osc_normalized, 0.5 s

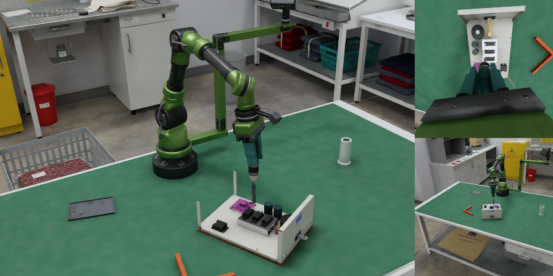R 437 69 235, 13 10 -99, 58 -82 -1, 30. Camera 1417 -569 905, -79 40 -46, 47 88 -4

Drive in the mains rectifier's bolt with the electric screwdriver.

[0.096, 0.034, 0.045, 0.003, 0.015, 0.014, 0.99]
